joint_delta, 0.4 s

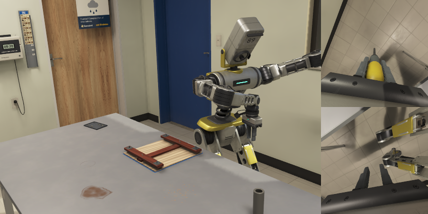R joints 94 17 -109 131 -99 74 -151, 241 -33 840, 0 -1 -100, -100 6 0, 30. L joints 122 55 -118 51 -76 100 26, 492 512 1051, 0 1 -100, 55 -84 -1, 34. Torso joints 362. Base. Camera 1537 -1165 1529, -87 40 -29, 44 90 -5

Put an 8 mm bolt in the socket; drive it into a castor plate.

R499493502495502500498500 L509516501510497503501466 B425498521
